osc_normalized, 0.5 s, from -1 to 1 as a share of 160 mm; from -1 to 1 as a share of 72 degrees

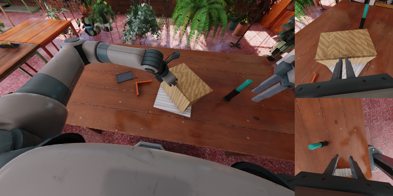R 453 -459 258, 0 0 -100, -93 36 0, 44. L 531 -87 193, 36 -48 -80, -78 -63 2, 12. Base. Camera 123 8 642, 52 8 -85, 15 -99 0

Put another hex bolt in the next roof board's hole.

[0.000, 0.002, 0.001, 0.000, 0.000, 0.000, 0.32, 0.316, 0.559, -0.175, 0.015, 0.300, 0.356, 0.63, 0.000, 0.000, 0.000]
